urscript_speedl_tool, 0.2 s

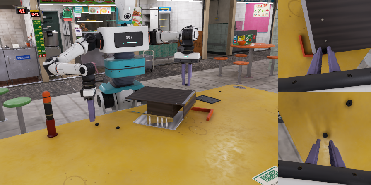R -260 456 1082, 0 100 0, 9 0 -100, 27. L 249 315 1192, 0 100 0, -90 0 44, 17. Base. Camera 500, -1 29 96, 100 4 0

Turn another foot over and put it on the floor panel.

speedl(in_tool([0.000, 0.001, 0.011, 0.00, 0.00, 0.00]), a=5) # right
rq_move(201) # right
speedl(in_tool([0.000, 0.000, 0.000, 0.00, 0.00, 0.00]), a=5) # left
rq_move(231) # left
set_base([0.000, 0.000, 0.00])
